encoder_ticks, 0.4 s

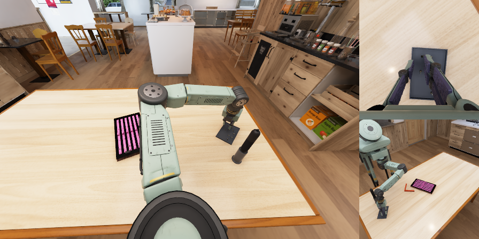R joints -18 102 98 100 92 69 -48, 722 -312 42, 24 -17 -96, -59 -81 0, 24. Torso joints 602. Base. Head -2 45. Camera 237 -3 574, 71 -2 -71, -4 -100 0
1843,3209,3161,3191,3098,2827,1498,24,602,0,0,2048,2025,2561

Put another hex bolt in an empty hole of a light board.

1847,3211,3159,3192,3097,2830,1494,24,602,0,0,2048,2025,2561
